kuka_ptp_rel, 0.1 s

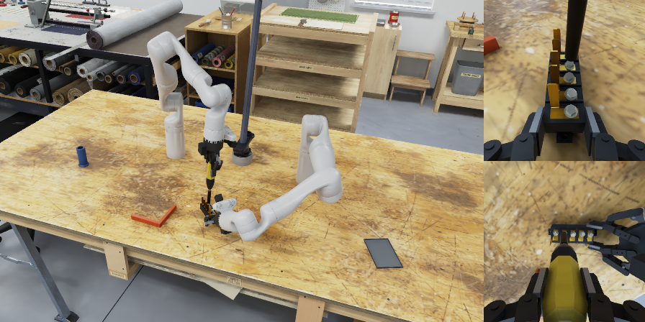R joints 24 38 -36 77 24 76 74, 428 10 214, -2 -8 -100, 69 72 -7, 31. L joints -16 93 -73 64 25 78 102, 479 40 24, -60 -61 -52, -72 70 0, 36. Camera 1671 512 1078, -81 -25 -53, -31 95 3

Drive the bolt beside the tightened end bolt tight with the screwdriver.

R: PTP_REL {A1 -0.01, A2 0.09, A3 0.03, A4 0.08, A5 0.05, A6 -0.15, A7 -0.01}
R: GRIP(0.4)
L: GRIP(26.5)
